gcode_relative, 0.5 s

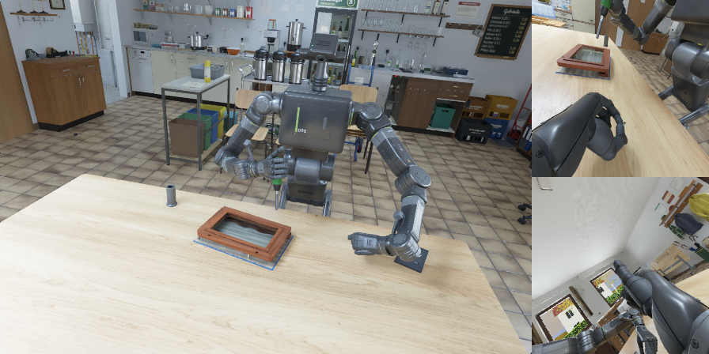R 347 -31 317, -22 96 17, 90 14 40, 0, tips 65 95 80, 22 47 77, 5 42 74, -11 40 72, -29 43 74. L 375 250 52, -73 -4 -68, -5 100 0, 0, tips 18 -41 106, 19 -54 108, 6 -45 63, -10 -43 56, -22 -42 51. Base. Camera 1392 79 779, -87 -17 -45, -23 97 7

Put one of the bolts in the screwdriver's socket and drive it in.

T1 G91 G1 X-17.9 Y43.2 Z3.9 A4.5 B-3.7 C6.1 S0.0
T2 G91 G1 X16.6 Y-55.9 Z7.1 A-0.6 B9.6 C17.4 S0.0
